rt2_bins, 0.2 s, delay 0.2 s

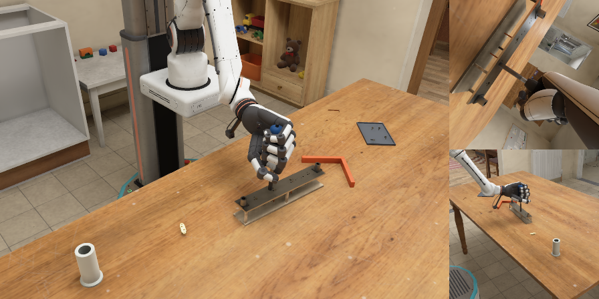R 709 -298 159, 54 -82 -19, 81 56 -14, 0, tips 49 91 145, 29 59 91, 8 55 93, -14 51 85, -32 49 81. Base. Camera 1178 -887 717, -60 58 -55, 69 72 1

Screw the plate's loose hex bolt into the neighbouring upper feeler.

0 128 128 131 128 128 128 255 128 128 128 128 128 128 128 128 128 128 128 128 128 128 128 128 128 128
